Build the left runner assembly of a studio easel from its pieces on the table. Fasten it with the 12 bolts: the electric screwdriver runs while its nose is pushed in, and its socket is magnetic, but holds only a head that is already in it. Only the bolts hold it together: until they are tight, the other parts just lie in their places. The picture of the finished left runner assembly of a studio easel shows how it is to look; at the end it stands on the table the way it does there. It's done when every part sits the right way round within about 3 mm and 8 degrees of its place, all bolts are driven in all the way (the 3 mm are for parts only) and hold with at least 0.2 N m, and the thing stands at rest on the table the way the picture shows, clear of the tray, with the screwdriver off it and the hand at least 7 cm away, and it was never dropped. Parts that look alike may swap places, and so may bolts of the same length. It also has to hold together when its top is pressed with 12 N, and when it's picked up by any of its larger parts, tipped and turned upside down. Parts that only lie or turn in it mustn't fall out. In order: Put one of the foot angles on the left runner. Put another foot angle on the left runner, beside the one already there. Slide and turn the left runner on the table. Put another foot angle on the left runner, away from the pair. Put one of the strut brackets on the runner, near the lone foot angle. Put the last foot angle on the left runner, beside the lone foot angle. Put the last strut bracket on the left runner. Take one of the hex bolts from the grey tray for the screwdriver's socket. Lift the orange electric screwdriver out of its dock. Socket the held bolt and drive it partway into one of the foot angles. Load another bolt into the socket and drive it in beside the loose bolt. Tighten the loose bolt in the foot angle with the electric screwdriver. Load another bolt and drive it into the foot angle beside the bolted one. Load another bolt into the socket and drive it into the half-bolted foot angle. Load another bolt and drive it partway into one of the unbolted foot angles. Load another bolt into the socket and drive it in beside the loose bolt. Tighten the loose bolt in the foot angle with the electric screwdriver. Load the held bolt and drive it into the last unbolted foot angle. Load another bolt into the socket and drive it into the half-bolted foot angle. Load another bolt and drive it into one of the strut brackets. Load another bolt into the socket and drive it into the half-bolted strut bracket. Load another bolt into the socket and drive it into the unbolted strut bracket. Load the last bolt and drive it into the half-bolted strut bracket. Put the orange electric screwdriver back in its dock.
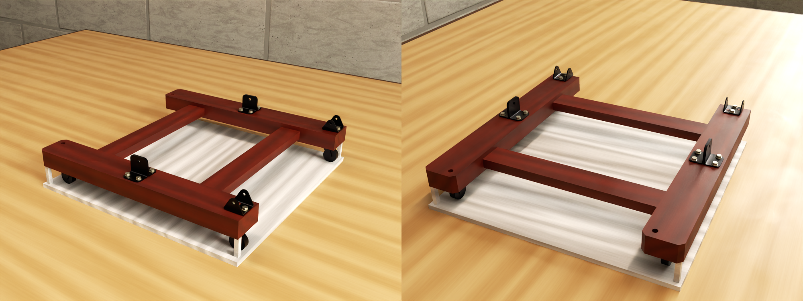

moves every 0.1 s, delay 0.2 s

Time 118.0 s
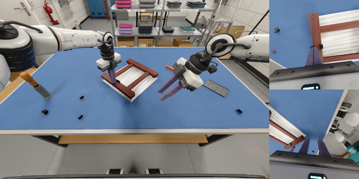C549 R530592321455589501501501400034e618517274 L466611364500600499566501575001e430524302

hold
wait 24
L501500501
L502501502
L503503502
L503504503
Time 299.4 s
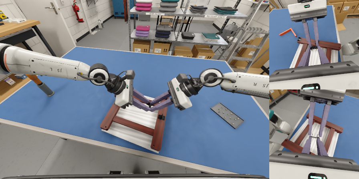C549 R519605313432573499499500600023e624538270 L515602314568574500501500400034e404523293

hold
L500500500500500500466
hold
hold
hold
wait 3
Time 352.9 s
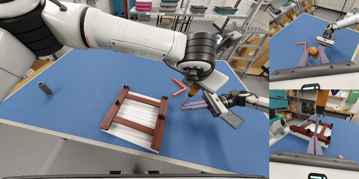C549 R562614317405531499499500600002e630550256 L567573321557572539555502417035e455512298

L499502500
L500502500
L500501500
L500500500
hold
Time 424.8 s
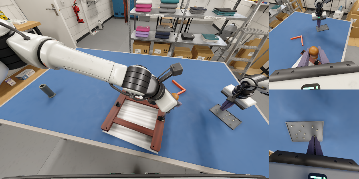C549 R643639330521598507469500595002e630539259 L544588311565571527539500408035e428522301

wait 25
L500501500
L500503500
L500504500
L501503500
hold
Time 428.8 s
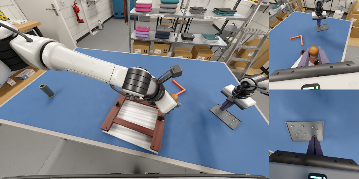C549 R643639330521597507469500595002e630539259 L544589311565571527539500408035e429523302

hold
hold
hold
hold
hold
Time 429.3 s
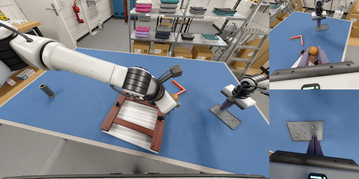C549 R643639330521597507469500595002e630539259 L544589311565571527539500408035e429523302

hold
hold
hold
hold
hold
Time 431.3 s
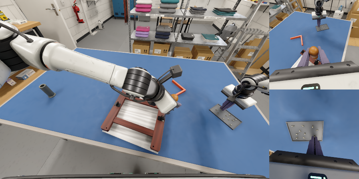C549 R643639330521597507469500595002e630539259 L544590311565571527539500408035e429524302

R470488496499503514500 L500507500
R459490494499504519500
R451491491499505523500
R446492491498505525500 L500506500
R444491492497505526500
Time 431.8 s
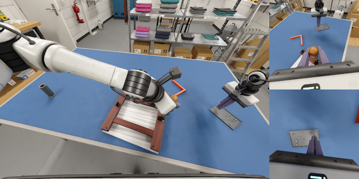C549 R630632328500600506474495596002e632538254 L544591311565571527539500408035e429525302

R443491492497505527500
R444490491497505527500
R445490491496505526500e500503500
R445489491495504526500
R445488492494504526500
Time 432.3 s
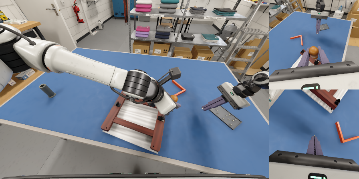C549 R600627323455589504488490599002e634540251 L544591311565570527539500408035e429525302

R447488492494503526500
R454489492495503523500
R462490493495502519500
R472493495496501514500
R482496498497501509500
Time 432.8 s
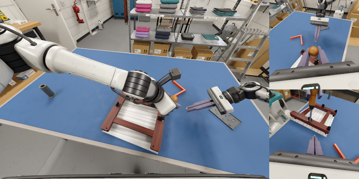C549 R571621318420560500498497600002e632544253 L544592311565571527539500408035e429525302

R492498499499501505500 L500506500
R498500499
hold
hold
hold
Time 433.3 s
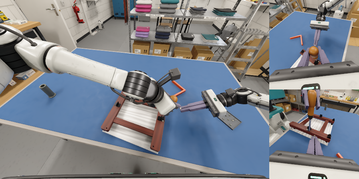C549 R563619317412547500500500600002e632547254 L544592311565571527539500408035e429526302

hold
hold
hold
hold
R500500501
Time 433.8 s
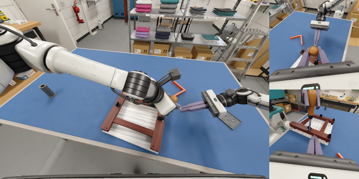C549 R563619317412547500500500600002e632547254 L544592311565571528539500408035e429526302

L500506500
hold
L500502501500498500500
L499497501500497500500
L500495501500497500500
L500494500
L500487500
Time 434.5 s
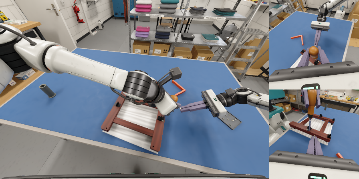C549 R562619317412547500500500600002e631547254 L544591311565570529541500409035e429525302

L500482500
L500485500
L500489500
hold
L500498500
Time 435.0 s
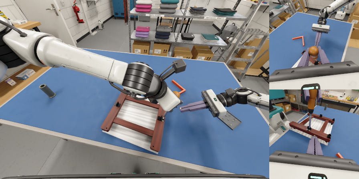C549 R562619317412547499500500600002e631547254 L544584311564571530542500409035e429521301

hold
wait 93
R500500500500499500500 L500498500
R500500499500498500500 L500497500
R500500500500496500500 L503494501500501501500
R499500500500493500500e494500514 L508492502
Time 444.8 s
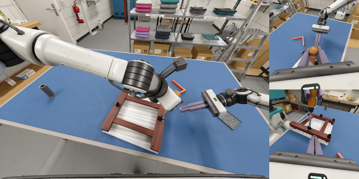C549 R563619317412547499499500600002e631547254 L544583311564571530542500409035e429520301

R499500501500491500500 L516488505499503500500
R500500501500489500500 L524485509499505500500
R500500500500489500500 L531483511500506500500
R500500500500491500500 L535485513500506500500
R500500500500493500500 L533489512500506500500
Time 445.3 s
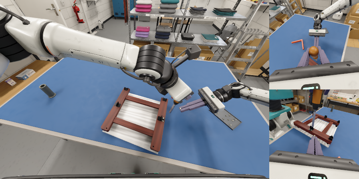C549 R563619317413547485483500599002e628549262 L553578315565572525537499407035e434517301

R500500501500495500500 L526495509500505500500
R500500500 L517501506
R500500500 L508506503501501500500
L502507501
L500505500
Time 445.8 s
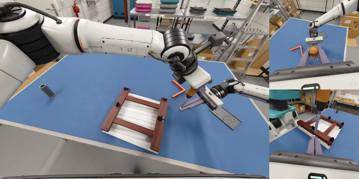C549 R563619317415547477474501597002e624550267 L567575320566572520529499404035e448519301

L500503500
hold
hold
hold
hold
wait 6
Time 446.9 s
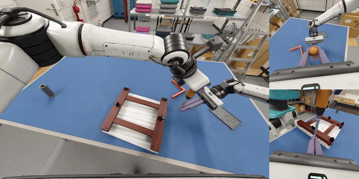C549 R563619317415547477474501597002e624550267 L567577320566572520529500404035e449520301

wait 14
L500500499
L501502499
L501503499
L500503500
L500502500
L500502500
R500499500
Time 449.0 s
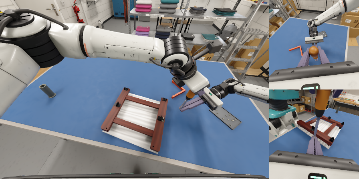C549 R563619317415547477474501597002e624550267 L567579320566572520529500404035e449521301

hold
hold
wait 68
R500500500501500500514
R500500500501500500507
hold
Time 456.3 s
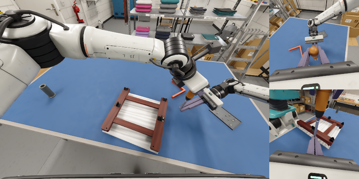C549 R563619317415547477474500597002e624550267 L567579320566572520529500404035e449521301

hold
hold
hold
hold
R502499500 L499497500
R506498501 L498495499
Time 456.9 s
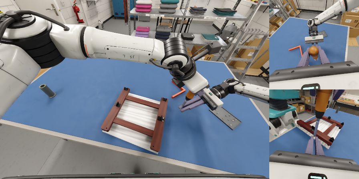C549 R563619317415547477474500597007e624550267 L568580320566572520529500404035e449521301

R512497502499500498500 L494494498
R518497503498501495500 L489494496
R527500504497503489500 L480495493500500499500
R535504505496505484500 L471498489
R542508505496507479500 L462503486
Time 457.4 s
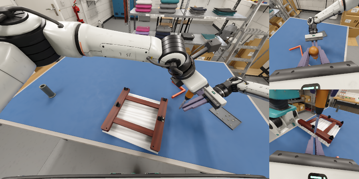C549 R568618318416550477475502597007e624549267 L565577319566572520529500404035e446520301

R547511506495509475500e506481493 L458506485500500499500
R551512506495511474500 L459508485
R552512506496512474500 L464511487
R552513506498513473500 L475513491
R552512507499513473500 L484514494e486506497
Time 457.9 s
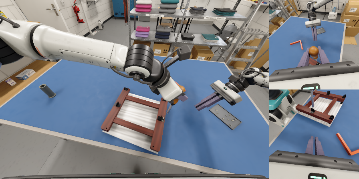C549 R591622321439577482494517598007e628541264 L545579312568570521529500404035e426519300

R552511507500514474500e503489494 L492515497
R551510507501514475500 L497513499
R548510507503513477500 L500509499
R543512505503512479500 L500507499500500500500
R533512504503509484500
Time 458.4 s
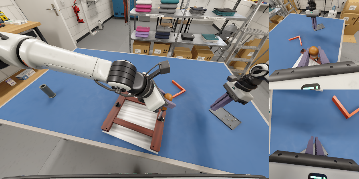C549 R620629325479597492527514595007e630536260 L537587309568571520529500404035e419523299

R522513503502506489500
R511514501501503494500
R504513501
R501509500
R500505500
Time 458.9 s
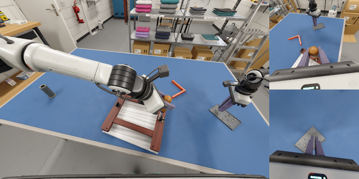C549 R635636327504600497543501590007e629537261 L537589309568571520529500404035e419524300

hold
R499500500500501500500
hold
R500500500
hold
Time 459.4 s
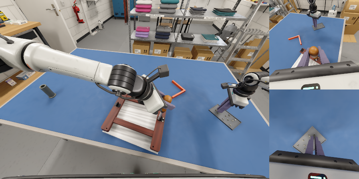C549 R635639327504600497544501590007e629538261 L537589309568571520529500404035e419524300

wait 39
R500501499
R500503499 L500501501
R500505499 L500502501
R500505500 L500502500
R500504500500500500492 L500502500
hold
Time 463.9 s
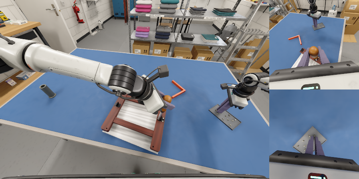C549 R635640326504600497544501590007e629538262 L537589309568571520529500404035e419525300

L500501500
L500501499
L500501499
R500500500
L500500500
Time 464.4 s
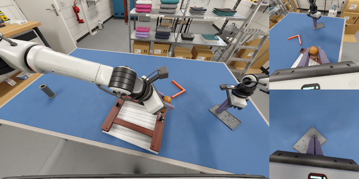C549 R635641327504600497544501590002e629539262 L537591309568571520529500404035e419526300

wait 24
R500499500 L500501500
R500496500 L500502500
R496492499500499502500 L500504500
R490489499500498505500 L500506500
R479488498500496510500 L500507500
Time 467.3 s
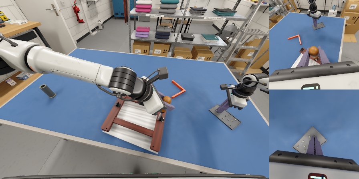C549 R635640327504600497544501590002e629538262 L537591309568571520529500404035e419526300

R467488496501494516500 L500507500
R456489494502493522500
R447490493502492527500
R443489493503491529500
R442488493504491530500
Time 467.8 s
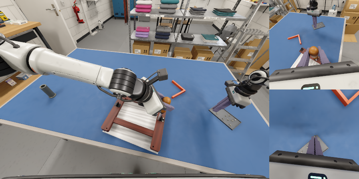C549 R621634325481598499535508593002e631538257 L537592309568571520529500404035e419527300

R442488492505491530500
R443487493506492530500e499510501
R443486493507493530500 L500506500
R444485494508494530500
R449487494508495528500
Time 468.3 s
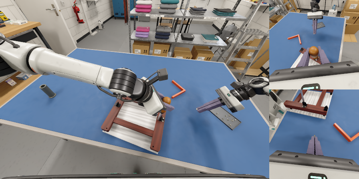C549 R590627321433574499513513598002e632542255 L537591309568571520529500404035e419526300

R457489495507496524500
R468491496505498518500
R479494497504499512500
R489497498502499506500
hold
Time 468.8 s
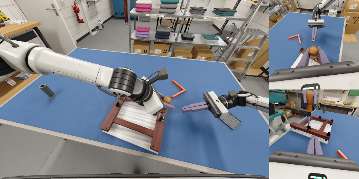C549 R565620318407537499500503600002e630551257 L537591309568571520529500404035e419526300

R500500500500500501500
R500501500
R500501500500500500500 L500506500
hold
hold
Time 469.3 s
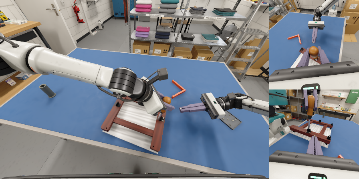C549 R562619317405531499499500600002e629553257 L537591309568571520529500404035e419526300

hold
hold
hold
hold
hold
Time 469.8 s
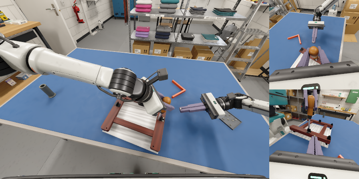C549 R562619317405531499499500600002e629553257 L537592309568571520529500404035e419526300

hold
L501505500
hold
hold
L500505500
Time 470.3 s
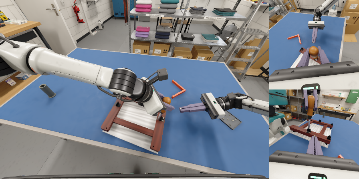C549 R562619317405531499499500600002e629553257 L537592309568571521530500404035e420526300

hold
L500506500
hold
L500503500500499500500
L500498501500497500500
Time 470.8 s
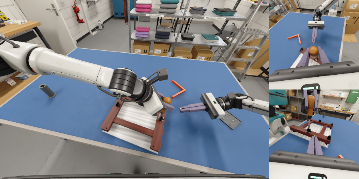C549 R562619317405531499499500600002e629553257 L537592309568571520529500404035e419526300

L500495501
L500494501
L500488500
L500482500
L500485500
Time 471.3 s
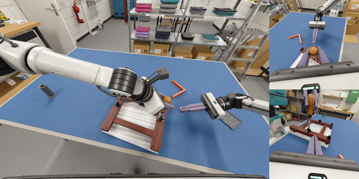C549 R562619317405531499499501600002e629552257 L537590309567571522531500405035e419526300

L500489500
L500493500
L500497500
hold
hold
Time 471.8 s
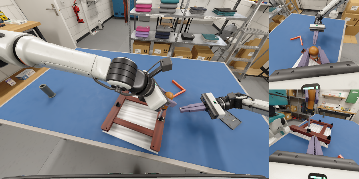C549 R562619317405531499499500600002e629552257 L537584309567571522531500405035e419521299

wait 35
R500500500500499500500 L500498500
R499500500500497500500 L500496500
R499500500500495500500 L504494501
R500500500500494500500 L509492503
R501500500500494500500 L518490506500499500500
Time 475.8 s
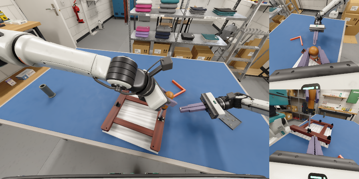C549 R562619317405531497497501600002e628553258 L537583309567571522531500405035e419521299

R500500500500494500500 L525488510
R500500500500495500500 L533487512
R500500500500497500500 L537487514e536493503
L538488513500499500500
L535490512
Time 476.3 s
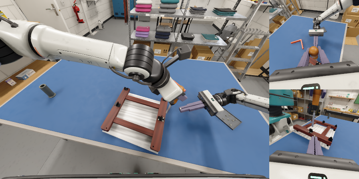C549 R562619317406531487487501599002e625555264 L549578313567571522532500405035e430518301

L528496510
L520501508500500499500
L511505505
L504507502
L500506500
